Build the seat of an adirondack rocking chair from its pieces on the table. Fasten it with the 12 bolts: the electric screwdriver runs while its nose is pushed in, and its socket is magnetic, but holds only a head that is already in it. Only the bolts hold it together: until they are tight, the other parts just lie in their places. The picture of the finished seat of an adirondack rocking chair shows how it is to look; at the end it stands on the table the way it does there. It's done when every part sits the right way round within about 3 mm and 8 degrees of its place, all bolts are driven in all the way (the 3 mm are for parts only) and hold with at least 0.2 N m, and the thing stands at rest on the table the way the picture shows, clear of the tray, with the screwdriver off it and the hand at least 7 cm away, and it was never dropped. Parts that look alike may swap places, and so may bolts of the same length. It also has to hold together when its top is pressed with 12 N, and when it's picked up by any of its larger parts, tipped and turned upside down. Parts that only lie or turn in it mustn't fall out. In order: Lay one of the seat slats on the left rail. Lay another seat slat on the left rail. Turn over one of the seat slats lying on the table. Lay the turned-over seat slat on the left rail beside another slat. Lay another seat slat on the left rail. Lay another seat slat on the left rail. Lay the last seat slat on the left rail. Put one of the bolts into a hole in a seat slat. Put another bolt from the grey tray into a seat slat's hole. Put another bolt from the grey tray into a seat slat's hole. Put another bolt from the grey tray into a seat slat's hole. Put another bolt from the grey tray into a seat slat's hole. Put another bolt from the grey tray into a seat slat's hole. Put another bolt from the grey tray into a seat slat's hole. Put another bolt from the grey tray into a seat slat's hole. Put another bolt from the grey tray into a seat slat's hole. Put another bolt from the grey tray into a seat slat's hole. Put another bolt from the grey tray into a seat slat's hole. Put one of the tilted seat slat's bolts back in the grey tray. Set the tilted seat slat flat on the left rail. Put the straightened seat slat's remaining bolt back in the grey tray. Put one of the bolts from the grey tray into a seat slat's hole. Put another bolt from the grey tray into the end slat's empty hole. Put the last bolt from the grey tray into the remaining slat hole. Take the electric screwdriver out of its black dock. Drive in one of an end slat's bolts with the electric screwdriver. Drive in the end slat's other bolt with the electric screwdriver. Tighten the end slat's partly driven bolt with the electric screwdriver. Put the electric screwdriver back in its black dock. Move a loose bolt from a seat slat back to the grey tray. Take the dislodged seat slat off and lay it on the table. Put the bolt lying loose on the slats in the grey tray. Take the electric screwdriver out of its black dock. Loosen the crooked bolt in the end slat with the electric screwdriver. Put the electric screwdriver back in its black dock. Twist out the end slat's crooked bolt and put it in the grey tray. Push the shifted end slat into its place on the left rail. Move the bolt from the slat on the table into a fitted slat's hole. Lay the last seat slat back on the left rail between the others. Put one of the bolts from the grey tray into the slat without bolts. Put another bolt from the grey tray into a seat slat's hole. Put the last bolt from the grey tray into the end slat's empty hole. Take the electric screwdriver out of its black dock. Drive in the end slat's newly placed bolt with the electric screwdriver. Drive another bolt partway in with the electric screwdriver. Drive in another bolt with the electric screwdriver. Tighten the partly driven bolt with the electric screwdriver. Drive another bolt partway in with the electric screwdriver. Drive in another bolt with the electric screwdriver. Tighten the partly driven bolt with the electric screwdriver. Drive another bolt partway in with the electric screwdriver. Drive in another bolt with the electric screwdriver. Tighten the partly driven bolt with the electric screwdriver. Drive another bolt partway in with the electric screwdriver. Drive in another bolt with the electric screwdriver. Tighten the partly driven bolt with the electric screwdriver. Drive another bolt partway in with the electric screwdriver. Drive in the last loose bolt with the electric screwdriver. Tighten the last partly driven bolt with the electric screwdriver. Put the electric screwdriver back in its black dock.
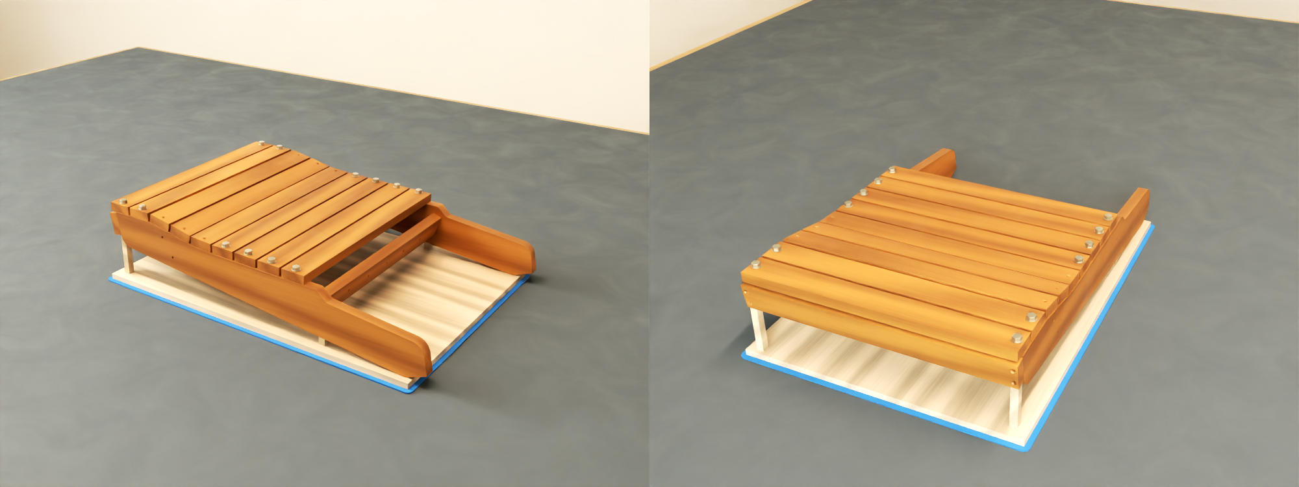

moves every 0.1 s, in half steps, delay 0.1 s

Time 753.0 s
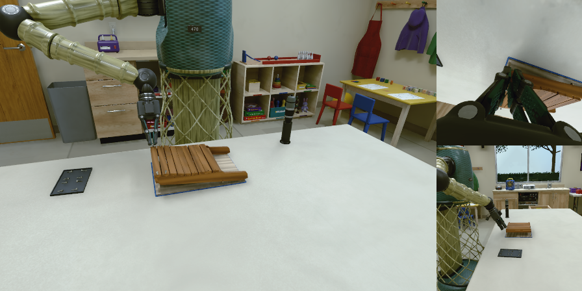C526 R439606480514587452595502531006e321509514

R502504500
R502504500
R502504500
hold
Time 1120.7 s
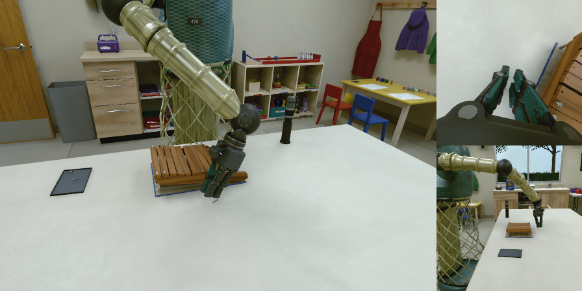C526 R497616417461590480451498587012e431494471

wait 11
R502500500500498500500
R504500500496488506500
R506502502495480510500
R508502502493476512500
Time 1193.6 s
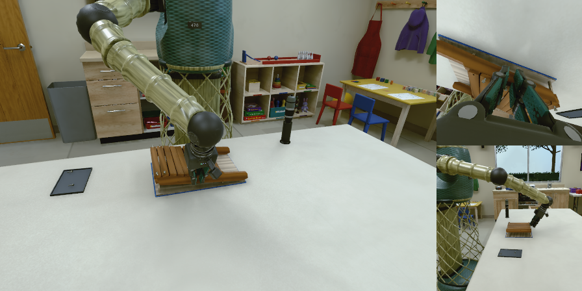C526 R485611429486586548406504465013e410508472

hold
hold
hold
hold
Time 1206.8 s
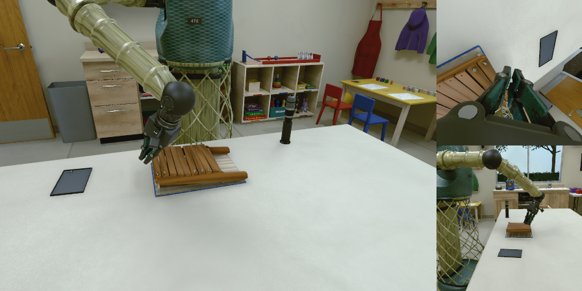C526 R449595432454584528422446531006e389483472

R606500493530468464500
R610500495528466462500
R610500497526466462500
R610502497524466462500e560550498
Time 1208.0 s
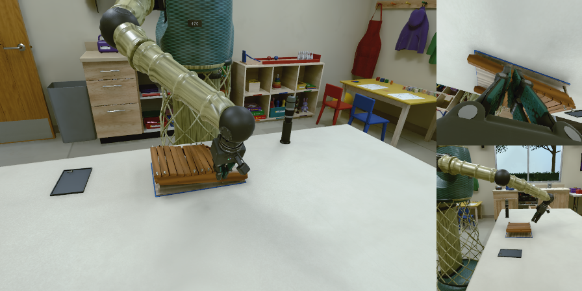C526 R503606430486586549406503467006e426510473

hold
hold
hold
hold
hold
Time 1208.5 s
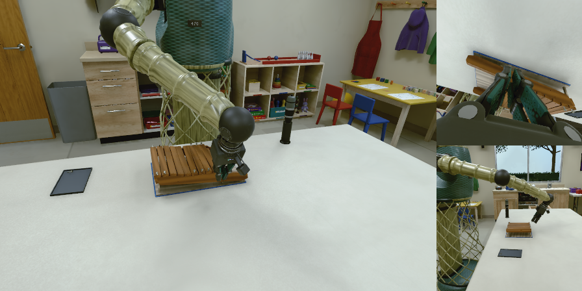C526 R503607430486586549406503467006e426511473

hold
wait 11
R500500502
R498500508
R497502514
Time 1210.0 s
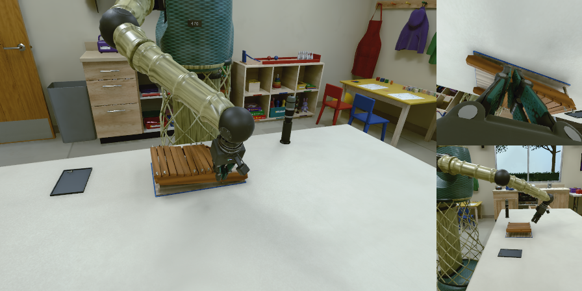C526 R503607430486586549406503467006e426511473

R495502514
R495502514
R497500512
R499500510
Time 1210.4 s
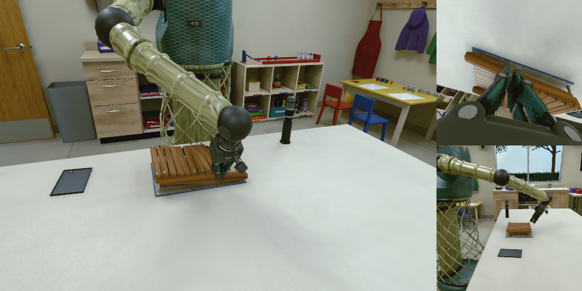C526 R502608433486586548406503467006e423510472

R500502506
hold
hold
hold
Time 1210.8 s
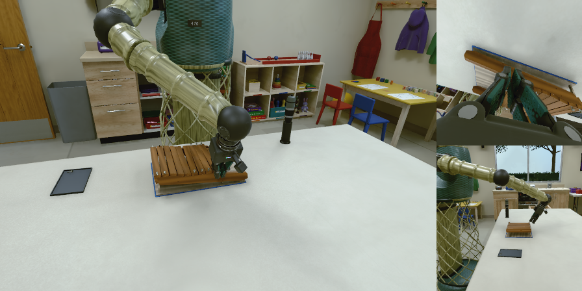C526 R502608434486586549406503467006e422510472

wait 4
R500502502
hold
R498502500
R500502500
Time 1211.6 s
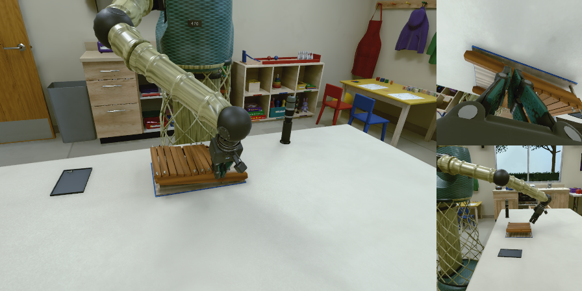C526 R502608434486586549406503467006e422511473

R500504500
R500504500
R500504500
R500504500
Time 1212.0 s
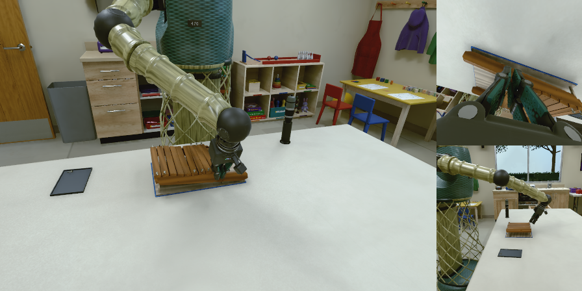C526 R501609434486586549406503467006e422511473

R498504500
R498504500
hold
R500502502
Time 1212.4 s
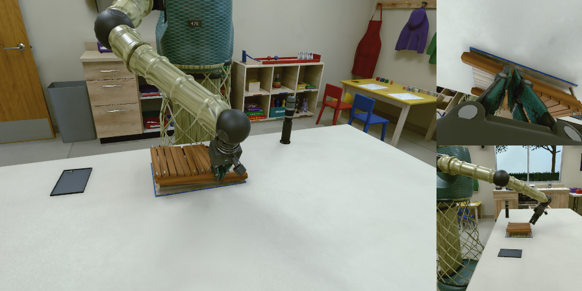C526 R501610434486586549406503467006e422512473

R500504502
R500504500
hold
hold
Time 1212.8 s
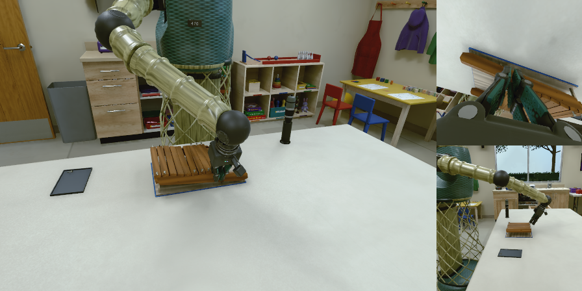C526 R501611434486586549406503467006e422512473

hold
hold
hold
hold
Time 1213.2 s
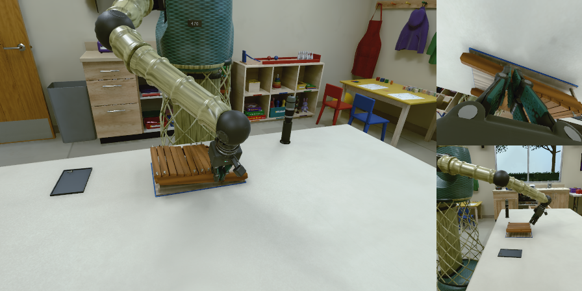C526 R501611434486586549406503467006e422512473

hold
hold
hold
hold
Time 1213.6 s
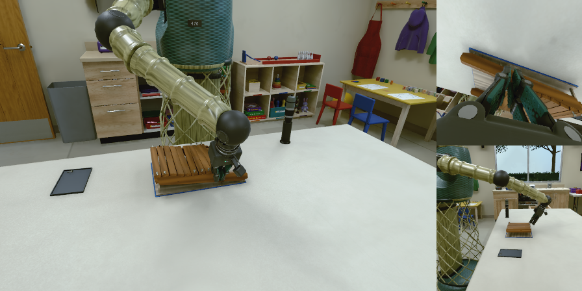C526 R501611434486586549406503467006e422512473

hold
hold
hold
R500500500500500500515
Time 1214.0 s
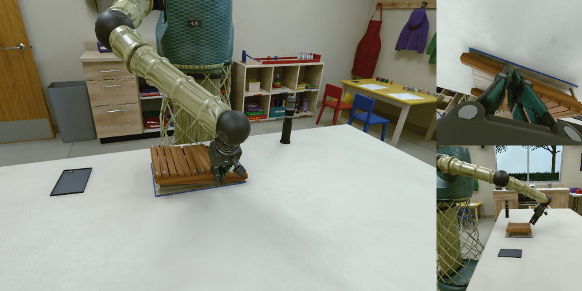C526 R501611434486586549406503467006e422512473

R500500500500500500507
hold
hold
hold
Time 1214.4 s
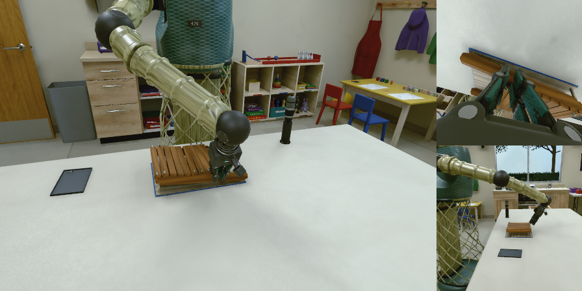C526 R501611434486586549405503467013e422512473

hold
hold
hold
hold
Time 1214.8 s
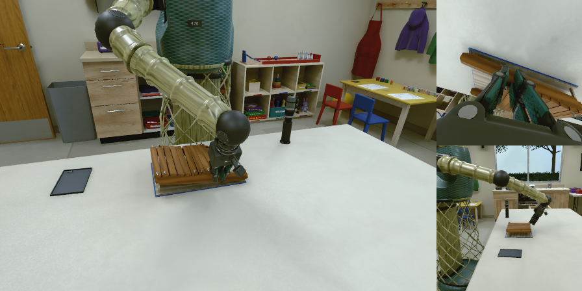C526 R501611434486586549406503467013e422512473

hold
hold
hold
hold
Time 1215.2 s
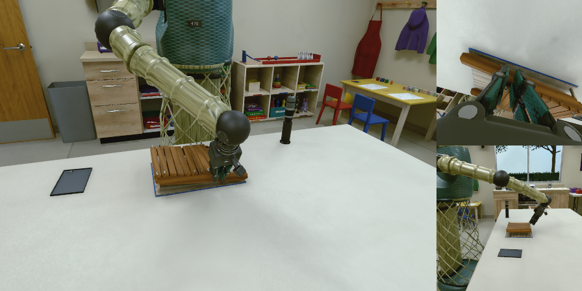C526 R501611434486586549406503467013e422512473

hold
hold
hold
hold
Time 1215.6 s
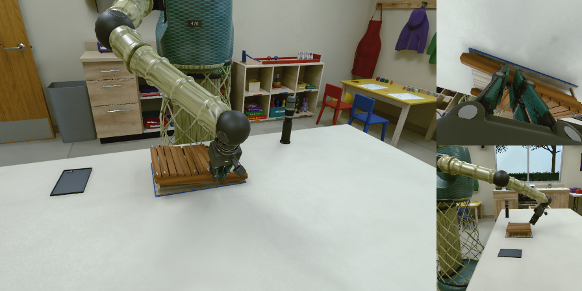C526 R501611434486586549406503467013e422512473

hold
hold
hold
hold
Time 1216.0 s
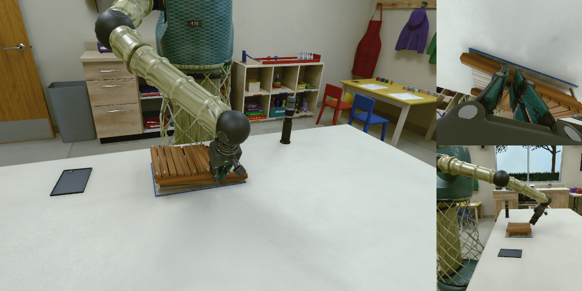C526 R501611434486586549406503467013e422512473

hold
hold
hold
hold
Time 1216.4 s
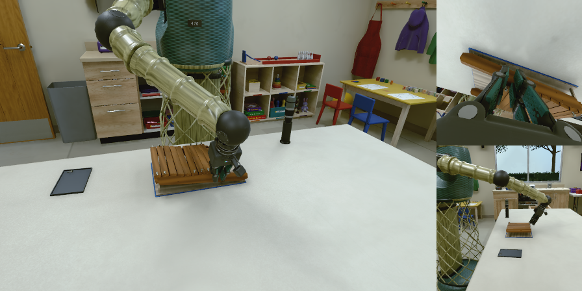C526 R501611434486586549406503467013e422512473

hold
hold
hold
hold
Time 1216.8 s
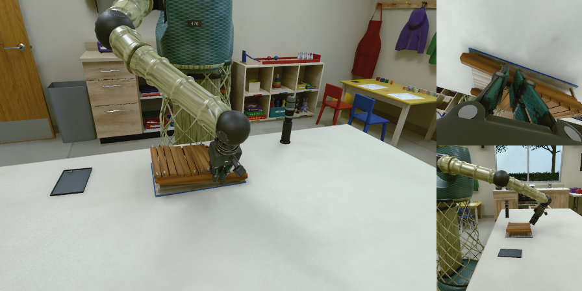C526 R501611434486586549406503467013e422512473

hold
hold
hold
hold
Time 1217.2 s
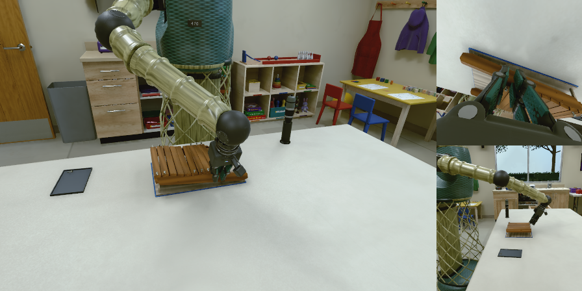C526 R501611434486586549406503467013e422512473

hold
hold
hold
hold
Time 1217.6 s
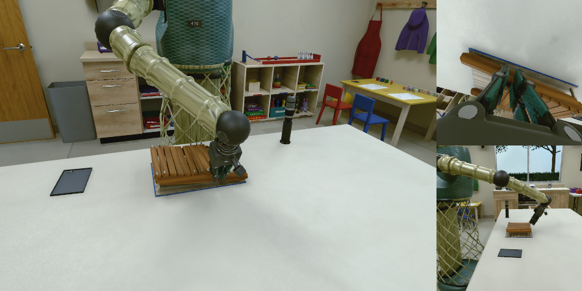C526 R501611434486586549406503467013e422512473

hold
hold
hold
hold
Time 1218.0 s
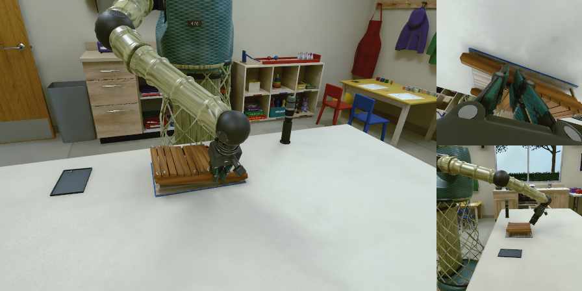C526 R501611434486586549406503467013e422512473

hold
hold
hold
hold
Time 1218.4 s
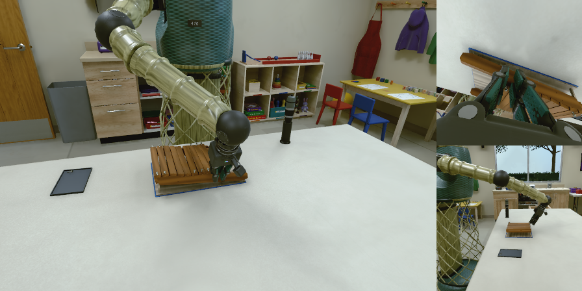C526 R501611434486586549406503467013e422512473

R500488502
R500470502
R492450500
R480434503498502502500
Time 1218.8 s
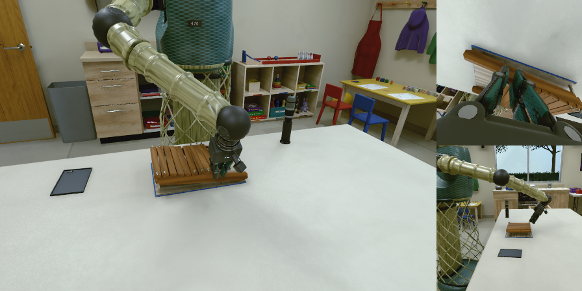C526 R501607434486586548406503467013e421510472

R458436507494508506500
R433456510493516512500
R415478513489522517503
R413492513487526519503
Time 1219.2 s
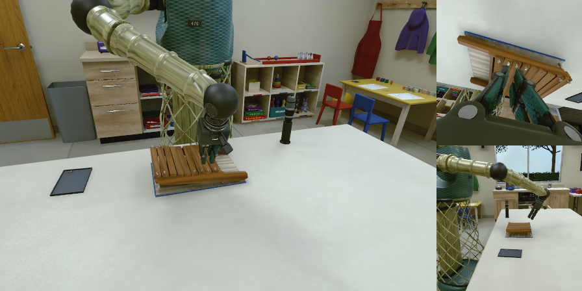C526 R490596436484588545403495475013e408500471

R415498513485526521497
R415502513485528521500
R417502513485528519500
R417500513485526517500
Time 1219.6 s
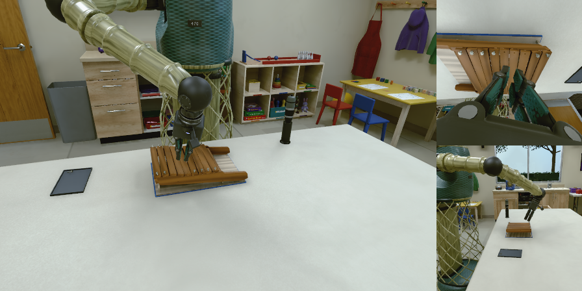C526 R474595438480590539402481494012e392493472

R417498513483526519500
R419500513483528517500
R419500511483528517500
R415500511483528515500
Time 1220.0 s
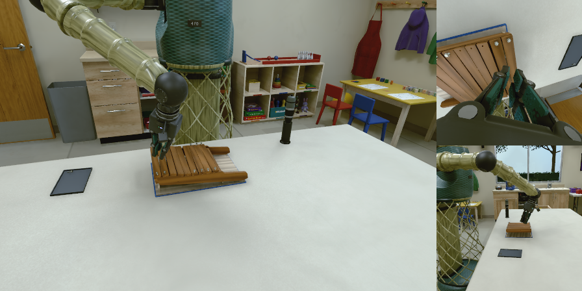C526 R454595442475592531407468520012e377487475

R417498513481528515500
R417500515481528515500
R419500513481528513500
R419500513481528513500
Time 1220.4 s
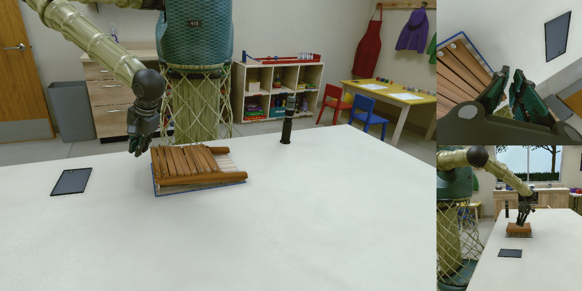C526 R438595444471593525416463541012e364481480

R419500513481528513500
R419500513481528513500e440486532
R417500515481528511500
R417500513479528511500
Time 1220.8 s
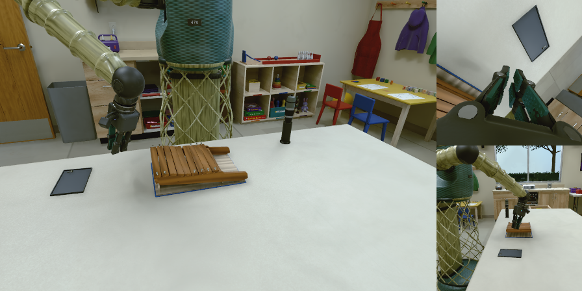C526 R420596447467593518431464562012e351477486

R417502513479526511500
R417498513479526509500e439492544
R417498513478528507500
R417500515478528507500
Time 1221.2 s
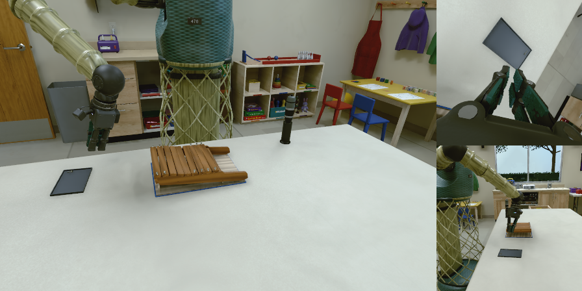C526 R399596450463592509450472582012e338474495

R419502513476528507500
R421504513476528507500e445504552
R423512513476528507500
R423528515476528505500
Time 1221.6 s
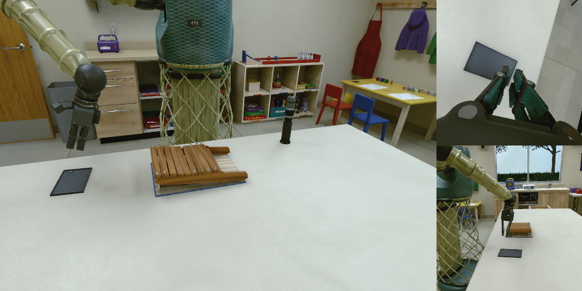C526 R384596453460592502468484593012e325473506

R434546510478524503500
R454570509484518503500
R474572504490512503500
R490558501e509534491
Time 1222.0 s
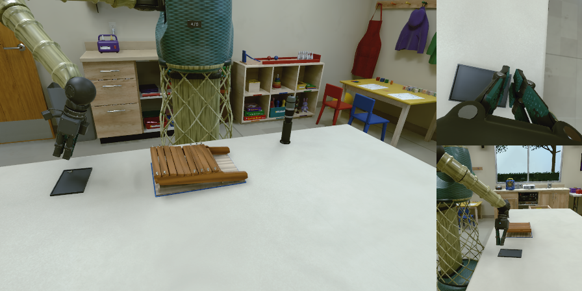C526 R369606455457590496485498599012e319478513

R500536502
hold
R500504502
hold
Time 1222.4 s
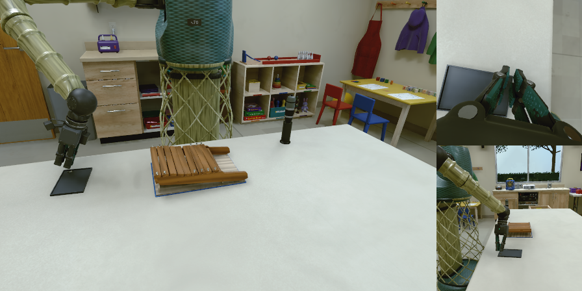C526 R368615455457590495488499599012e320483511

hold
R502498500
hold
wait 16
R502500500498500506500
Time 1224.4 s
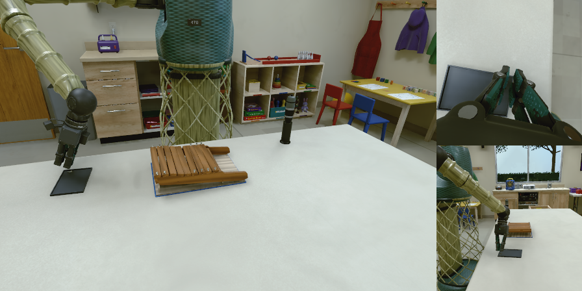C526 R368615455457590495487500599012e320483511

R506502500497500518500
R508506500496500528500
R510508499496500532500
R510508501496500534500
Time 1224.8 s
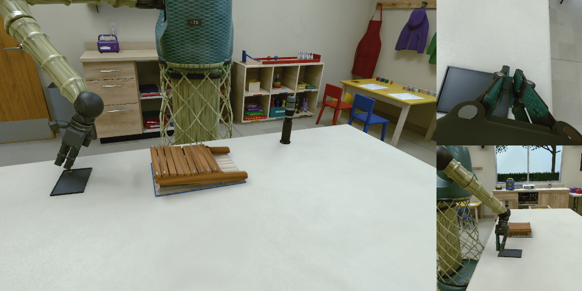C526 R369616455447584493488500599012e326484506

R510508503496500534500
R510506501496500532500
R510506499496500528500
R508504502497500522500e540524473
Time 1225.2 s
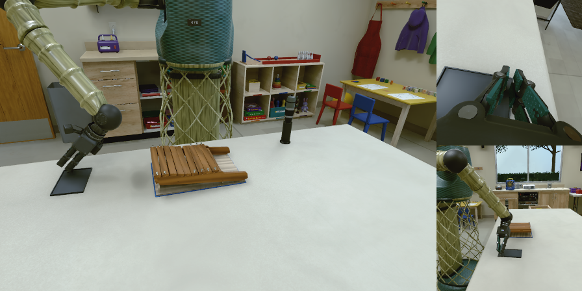C526 R370617455430571491488500599012e339488495

R504504502
R502502500
R502500498
R502500496
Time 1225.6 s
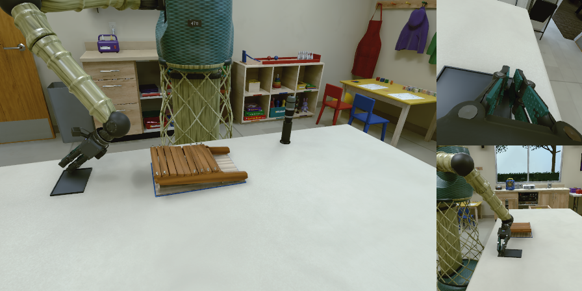C526 R371619455422562491488500599012e344491491

R502498494
R502498494
R502500494
R504500494
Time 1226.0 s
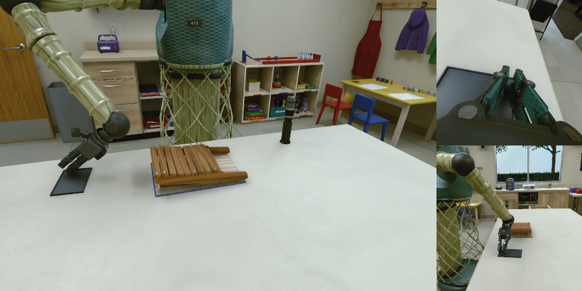C526 R371618454422562491488500599012e345491491

R504500494
R502498496
hold
R500496500
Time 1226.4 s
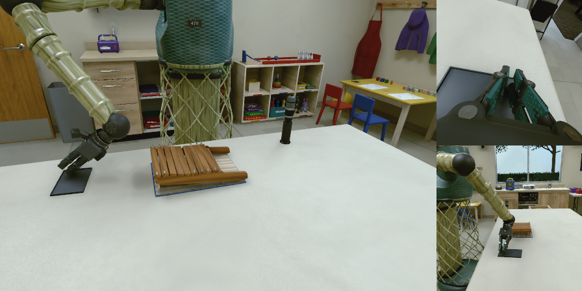C526 R372619453422562491488500599012e346492490

R500494500
R500492500500504496500
R498492502499512486500
R494492502499518478500
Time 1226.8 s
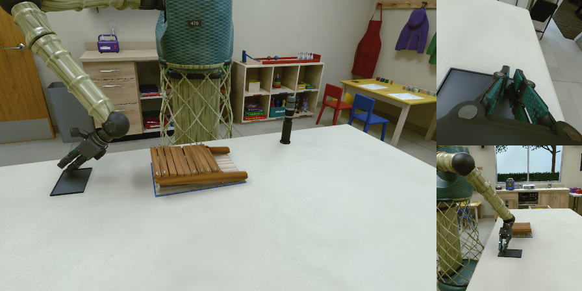C526 R372618453422563491489500599012e345491491

R492494502499520476500
R492496502499520476500
R494496502499520476500
R494494502497520476500
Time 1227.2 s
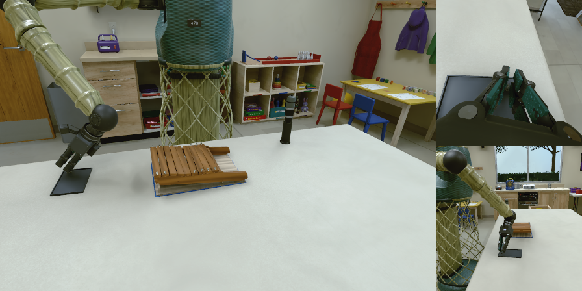C526 R370617453432573500501502600012e336489497

R492494502497520476500
R492494502498520474500
R494496502498520474500
R496496500499516480500
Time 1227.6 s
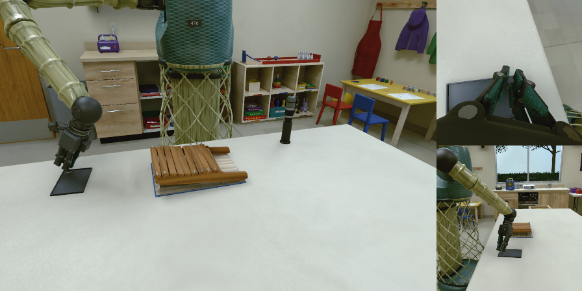C526 R369616454449585508519502598012e327487505

R498498500499510490500
R500498500
hold
hold
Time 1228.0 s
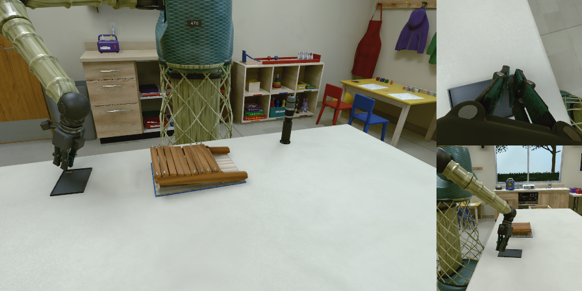C526 R368615454458590512527500596012e323487509

hold
hold
hold
hold
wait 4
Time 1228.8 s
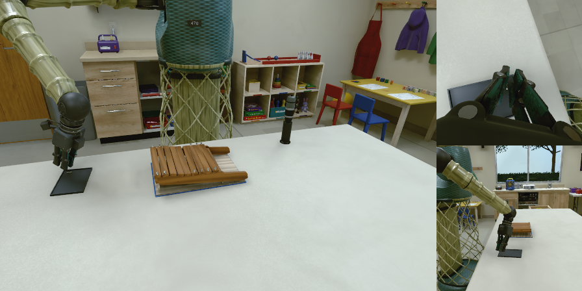C526 R368615454458590511527500596012e323487509

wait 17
Re496506504
R502500502502494504500
R502502502505486510500
R504504502505482514500
R504504502507482516500
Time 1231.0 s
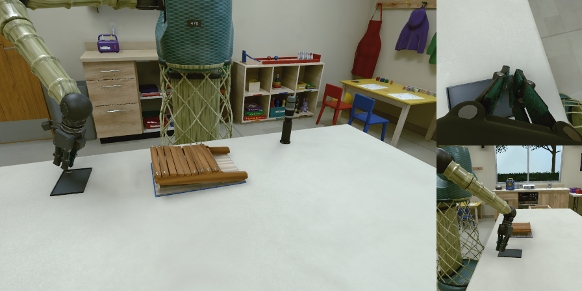C526 R368615454456589511523500597012e324488507

R506504500507488522500
R508506500506494528500
R510506499504498532500
R510506499504498534500
